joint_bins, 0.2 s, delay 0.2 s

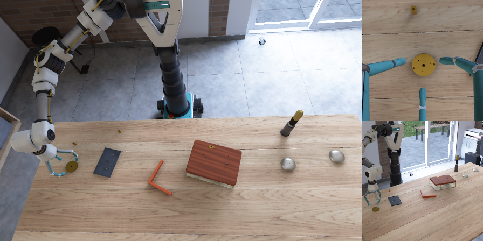R joints 58 55 -64 72 73 -82 -44, 604 -523 812, 0 -1 -100, 53 85 -1, 83, tips 0 -47 200, 42 24 199, -42 24 200. Torso joints 393. Base. Camera 937 162 1808, -49 -8 -86, -2 100 -9

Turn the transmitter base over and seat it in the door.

125 126 128 125 127 132 127 63 128 141 126 113 119 125 143 119 125 128 128 128 128
